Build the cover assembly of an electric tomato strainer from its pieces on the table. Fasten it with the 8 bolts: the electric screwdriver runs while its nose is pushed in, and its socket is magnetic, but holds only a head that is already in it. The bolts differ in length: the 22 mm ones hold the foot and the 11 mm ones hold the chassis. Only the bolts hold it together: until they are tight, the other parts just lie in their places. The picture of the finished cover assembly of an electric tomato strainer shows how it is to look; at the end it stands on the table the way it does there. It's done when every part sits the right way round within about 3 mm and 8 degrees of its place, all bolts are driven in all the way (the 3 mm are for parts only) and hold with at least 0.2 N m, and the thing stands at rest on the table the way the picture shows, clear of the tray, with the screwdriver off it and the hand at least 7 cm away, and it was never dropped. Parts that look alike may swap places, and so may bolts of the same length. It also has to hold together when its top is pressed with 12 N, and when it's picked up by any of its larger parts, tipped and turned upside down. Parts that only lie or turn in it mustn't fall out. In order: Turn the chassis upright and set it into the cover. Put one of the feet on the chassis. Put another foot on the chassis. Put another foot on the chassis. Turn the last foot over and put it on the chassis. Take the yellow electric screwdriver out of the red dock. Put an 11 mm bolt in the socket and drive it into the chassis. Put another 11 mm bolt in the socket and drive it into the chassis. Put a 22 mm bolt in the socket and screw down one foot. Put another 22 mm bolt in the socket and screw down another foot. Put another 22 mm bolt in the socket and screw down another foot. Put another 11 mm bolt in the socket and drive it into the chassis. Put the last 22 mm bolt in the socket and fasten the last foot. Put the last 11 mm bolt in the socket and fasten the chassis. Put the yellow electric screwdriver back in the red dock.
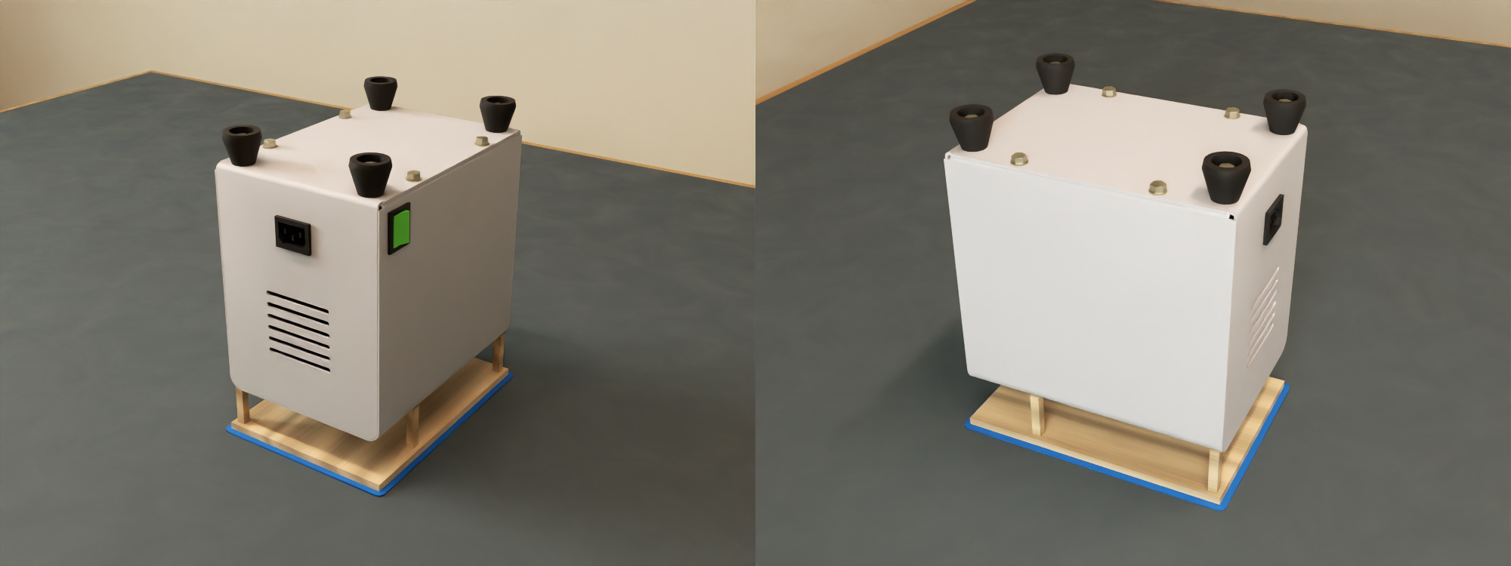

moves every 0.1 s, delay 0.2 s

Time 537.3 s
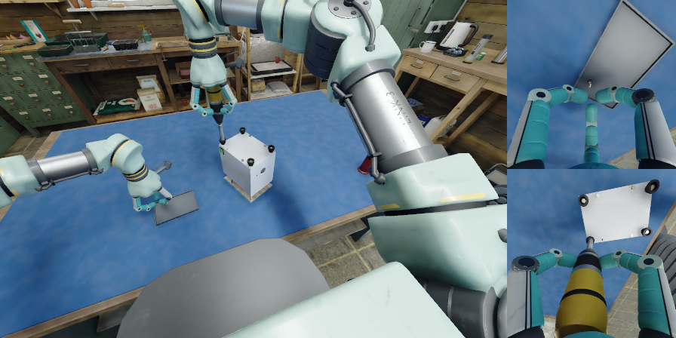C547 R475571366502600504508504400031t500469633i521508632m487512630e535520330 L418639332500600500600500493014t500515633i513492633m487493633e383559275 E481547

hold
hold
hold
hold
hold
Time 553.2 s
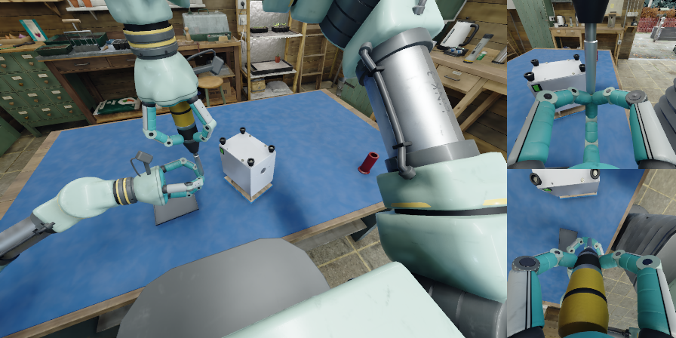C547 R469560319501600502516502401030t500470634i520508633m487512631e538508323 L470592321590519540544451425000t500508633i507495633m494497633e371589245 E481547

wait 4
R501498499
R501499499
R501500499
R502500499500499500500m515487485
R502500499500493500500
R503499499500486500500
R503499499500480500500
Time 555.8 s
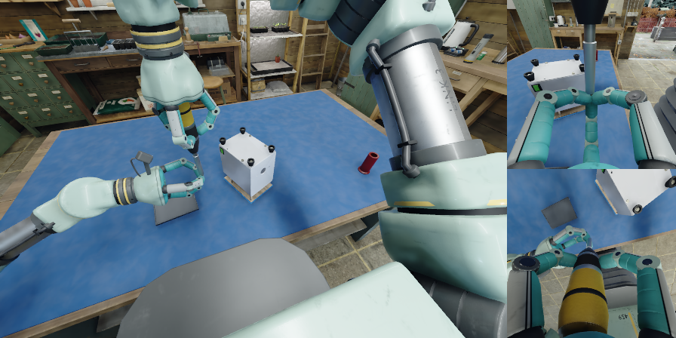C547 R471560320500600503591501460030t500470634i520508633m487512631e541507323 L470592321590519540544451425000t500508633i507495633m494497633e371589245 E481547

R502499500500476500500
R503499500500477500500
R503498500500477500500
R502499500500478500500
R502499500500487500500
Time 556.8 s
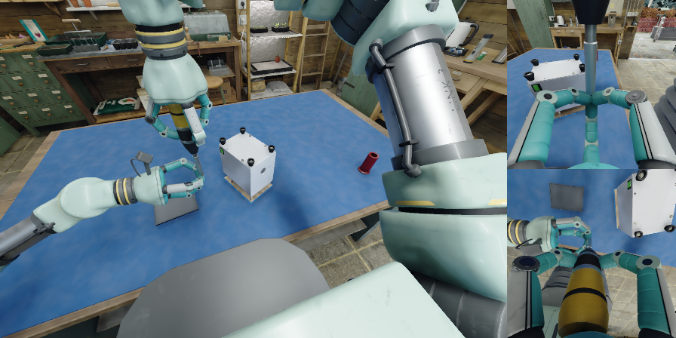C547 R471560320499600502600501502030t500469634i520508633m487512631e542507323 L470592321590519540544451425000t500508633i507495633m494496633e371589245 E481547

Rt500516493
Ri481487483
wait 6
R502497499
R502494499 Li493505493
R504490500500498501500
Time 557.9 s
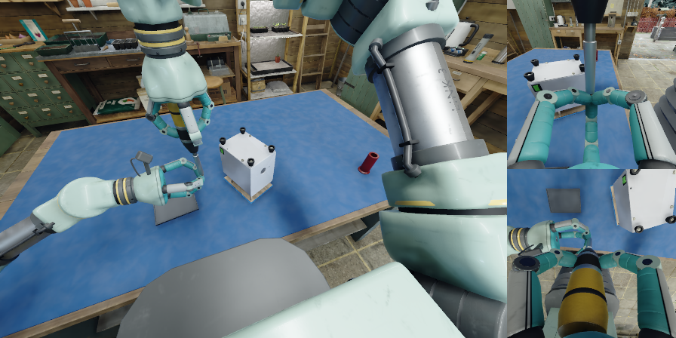C547 R471560320499600502600501493030t500469634i520508633m487512631e542506323 L470592321590519540544451425000t500508633i507495633m494497633e371589245 E481547

R506487501500495501500
R510484503501491500500
R511484504501490500500
R510486504500491500500m515487484 L502499499
R507490502500494500500
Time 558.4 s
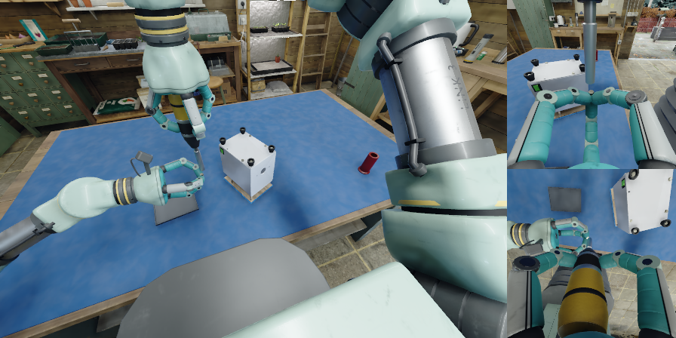C547 R473556321499600502600501500030t500469634i520508633m487512631e543505322 L470592321590519540544451425000t500508633i507495633m494497633e371589245 E481547

R505493501500496500500
hold
R502497499
hold
hold
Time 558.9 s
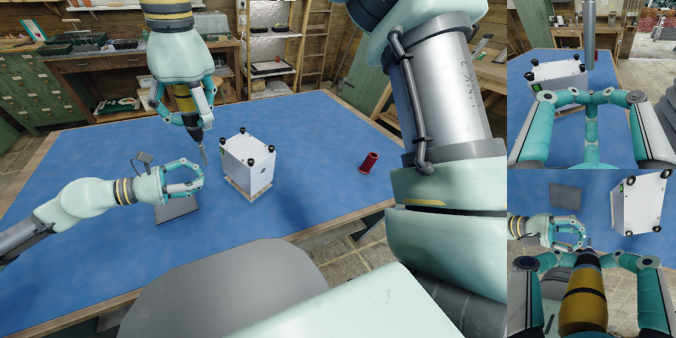C547 R475553322499600502600501508030t500469634i520508633m487512631e545503321 L470592321590519540544451425000t500508633i507495633m494497633e371589245 E481547

hold
hold
Rm515486484
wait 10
R501499498
R499502497
R497506496
R494511495500500501500
R493514494
R494514495
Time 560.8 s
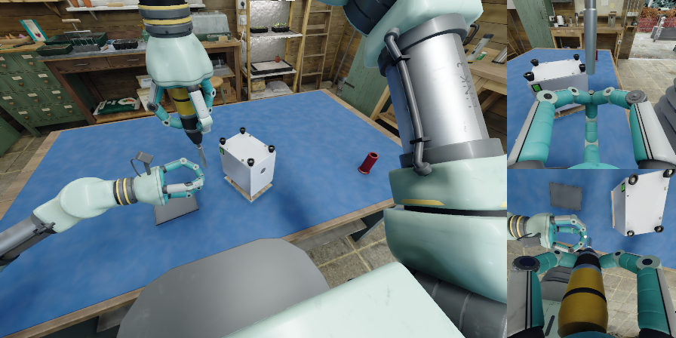C547 R474555322499600502600501507030t500469634i520508633m487512631e545503321 L470592321590519540544451425000t500508633i507495633m494497633e371589245 E481547

R496511496
R499507497
R501503498500504501500
R501500498500511500500i481488484
R501499498500518500500
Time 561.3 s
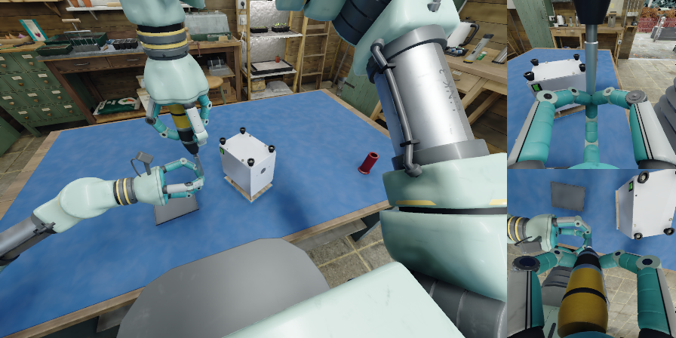C547 R471560320498600502600502507030t500469634i520508633m487512631e543507323 L470593321590519540544451425000t500508633i507495633m494496633e371589245 E481547

R501499498500522500500
R501500498501523500500 L501497499
R501500497501524500500
R500500497500524500500
R500499497500524500500
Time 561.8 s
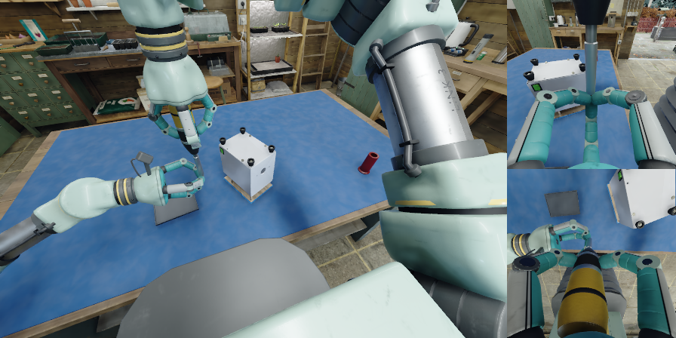C547 R471560320499600503598502481030t500469634i520508633m487512631e542507323 L470593321590519540544451425000t500507633i507495633m494496633e371589245 E481547

R500499498500524500500
R500499498500523500500
R500500498500523501500
R500500498500523501500
R500500499500524500500
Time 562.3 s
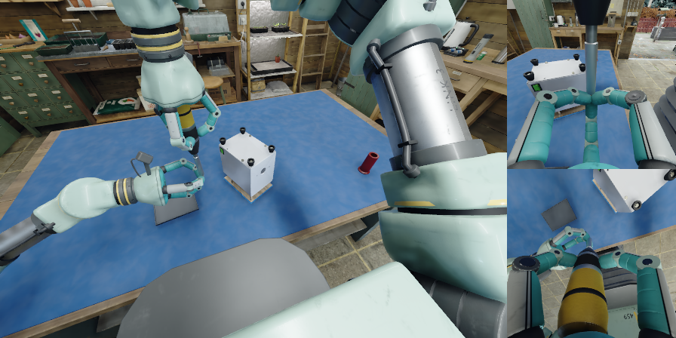C547 R471560319500600503585502448031t500469634i520508633m487512631e541507323 L470592321590519540544451425000t500507633i507495633m494496633e371589245 E481547

R500499499500524500500
R500499499500524500500
R500499498501524500500
R500499498501524500500
R500498498500523500500
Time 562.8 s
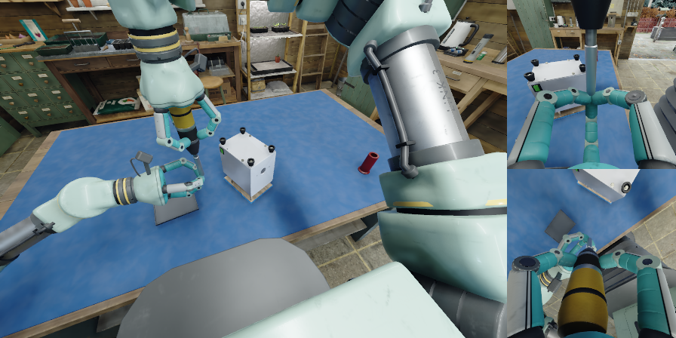C547 R470561319501600503562502422031t500469634i520508633m487512631e540507323 L470592321590519540544451425000t500507633i507495633m494496633e371589245 E481547

R500498499500523501500
R500498499500524501500
R500499499500524500500m514486484e496506503
R500499499500524500500 Le500496503
R500499499500523500500
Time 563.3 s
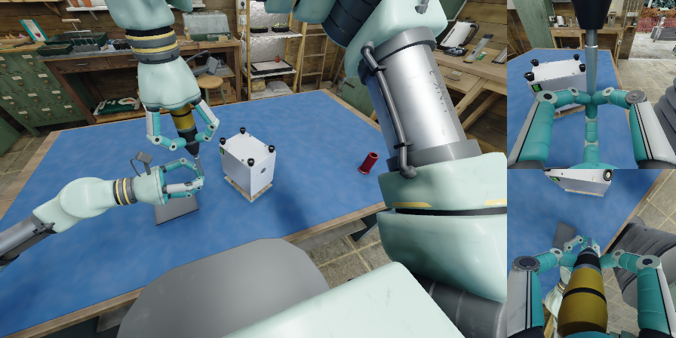C547 R470561319501600503532502405031t500469634i520508633m487512631e539507323 L470592321590519540544451425000t500507633i507495633m494496633e371589245 E481547

R500498500501524500500
R500499499501518500500
R501499499500505500500
R502499499500493500500
R502498499500486500500
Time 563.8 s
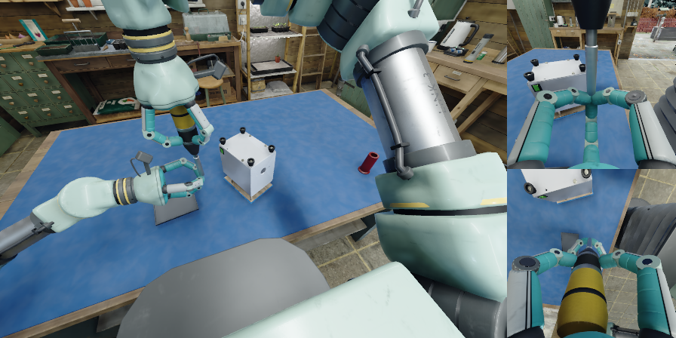C547 R469561319502600503501503400031t500469634i520508633m487512631e538508324 L470592321590519540544451425000t500507633i507495633m494496633e370588245 E481547

R502498499500487500500
R502497499500491500500
R502496499
hold
hold
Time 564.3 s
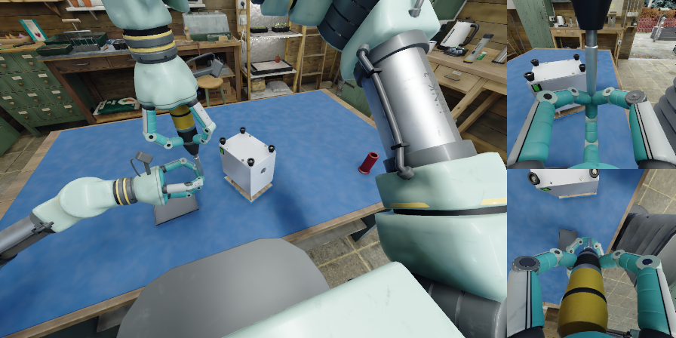C547 R469561319502600502515502401030t500469634i520508633m487512631e538508323 L470592321590519540544451425000t500507633i507495633m494496633e370587245 E481547

hold
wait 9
R502498499
Lt500498499i495503496m503502498
L502499499t500499500i499501500m501500500
Lt500501500i501499500m499499500
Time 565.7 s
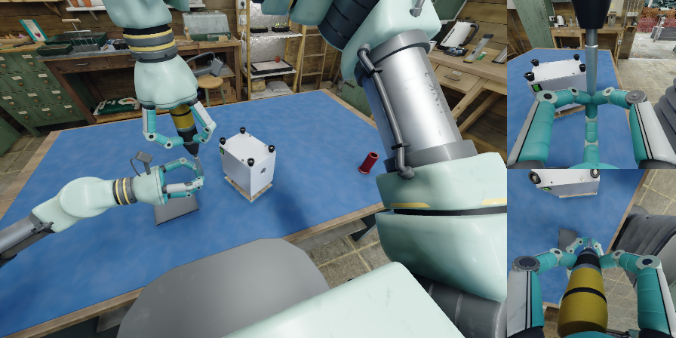C547 R469560319502600502516502401030t500469634i520508633m487512631e538508323 L470592321590519540544451425000t500508633i507495633m494496633e370587245 E481547

R501498499501500500500 Lt500503500i502499500m498499500
Lt500508499i506497499m494496499
Lt500506499m494497499
hold
R502498499
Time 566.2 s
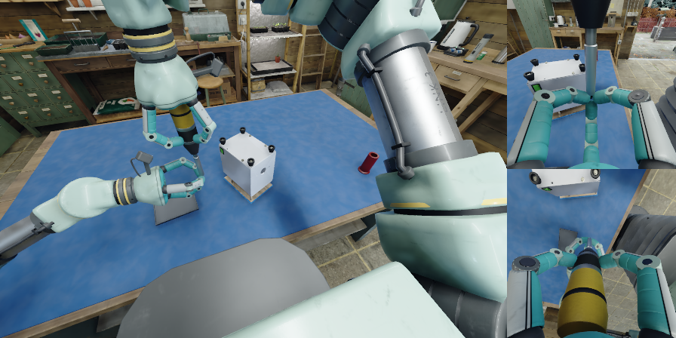C547 R469561319502600503516503401030t500469634i520508633m487512631e538508323 L470592321590519540544451425008t500513633i510494633m491494633e370587245 E481547

hold
hold
R501496499
R501494499
R501489499 L501499499
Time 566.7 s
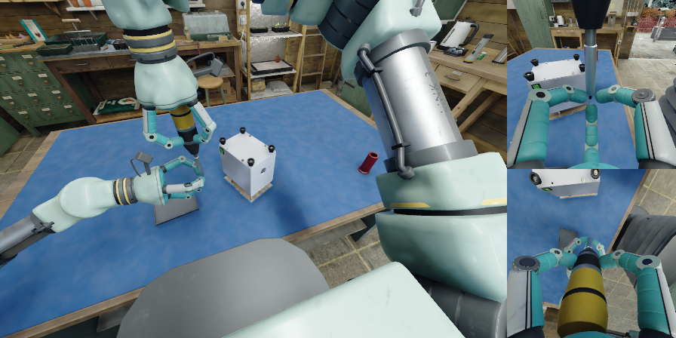C547 R469561319502600503516503401030t500469634i520508633m487512631e538508323 L470592321590519540544451425014t500515633i513492633m487493632e370587245 E481547

R502484500 L500499499
R503479505 L497500498
R506476516500501500500 L492501495
R509477530500502500500 L485502492
R514485545500503500500i482488485 L477502488
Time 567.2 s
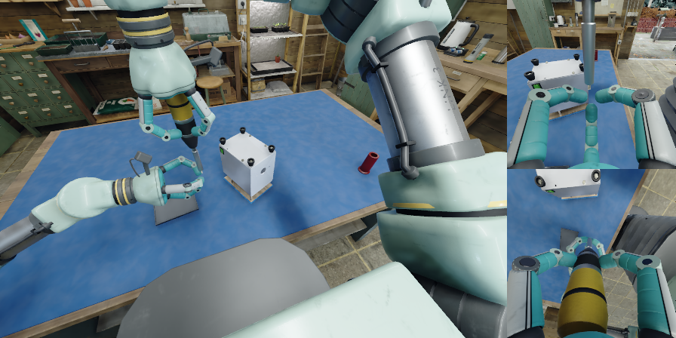C547 R469556320502600503516503401030t500469634i520508633m487512631e538506322 L469592321590519540544451425014t500515633i513492633m487493632e370588245 E481547

R518496555500504500500 L468500485
R520506560500504500500 L459498480
R519514560501504500500 L454495477
R517520555501504500500 L452494476
R515525547 L456494479
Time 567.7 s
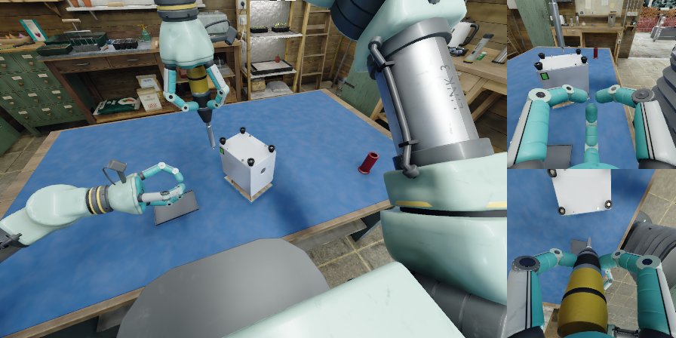C547 R475553340502600502511502401030t500469634i520508633m487512631e541505322 L456593315589519540544451425014t500515633i513492633m487493632e367588234 E481547

R512527535501503500500 L466495484
R509525524 L478497489
R506519514 L490498494
R503511507m514485485 L497498497
R502505501
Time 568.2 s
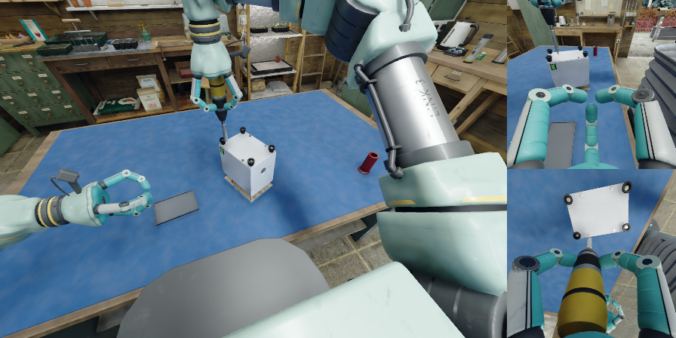C547 R480564358503600503507502400030t500469634i520508633m487512631e542513327 L440592308590519540544451425014t500515633i513492633m487493632e363585218 E481547

hold
hold
hold
hold
hold
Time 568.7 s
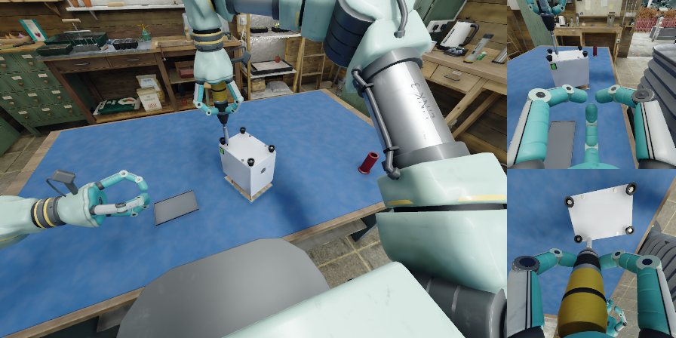C547 R480567359503600503507503400030t500469634i520508633m487512631e543515328 L440592308590519540544451425014t500515633i513492633m487493632e363584218 E481547

hold
hold
hold
hold
hold
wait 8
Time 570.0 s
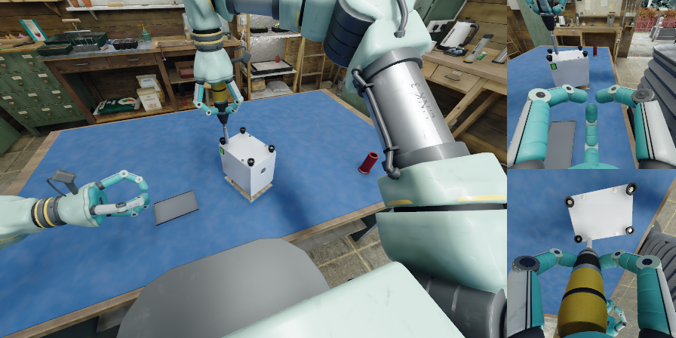C547 R480567359503600503507503400030t500469634i520508633m487512631e543515328 L440592308590519540544451425014t500515633i513492633m487493632e363584218 E481547

hold
R501498499
R501499498
R500501497
R500502496
R500502496500500501500
R500503497
R500504498
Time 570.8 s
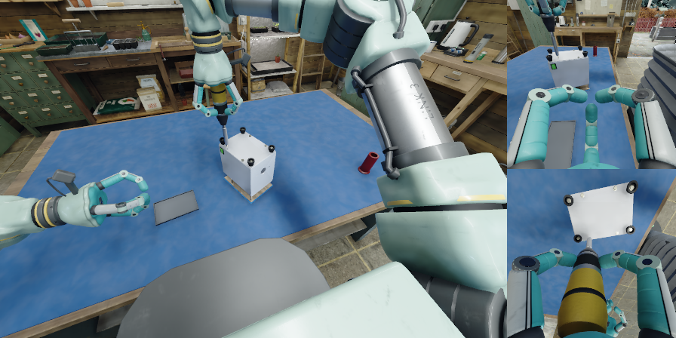C547 R480568358503600503507503400030t500469634i520508633m487512631e543515328 L440592308590519540544451425014t500515633i513492633m487493632e363584218 E481547

R501505499t500517492
R502505499
R502505499
R502498499
hold
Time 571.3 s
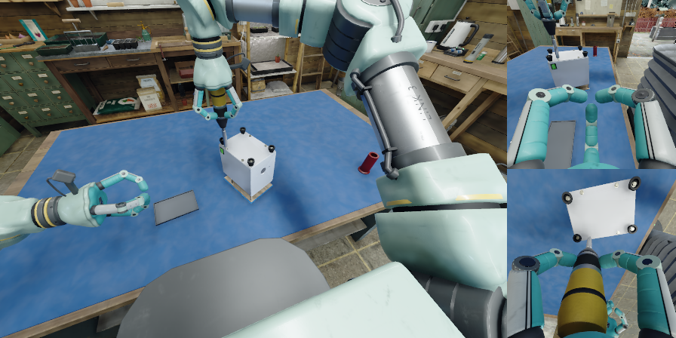C547 R479570358502600503507503400030t500469634i520508633m487512631e543517329 L440592308590519540544451425014t500515633i513492633m487493632e363584218 E481547

hold
hold
hold
hold
hold
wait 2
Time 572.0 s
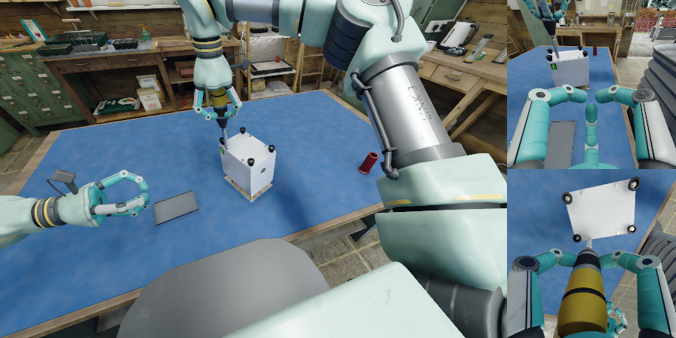C547 R479570358502600503507503400030t500469634i520508633m487512631e543516329 L440592308590519540544451425014t500515633i513492633m487493632e363584218 E481547

Ri483489486
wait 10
R501497499
R502496499
hold
R503497499
R504499498
R503502499
R503503499
R502504500
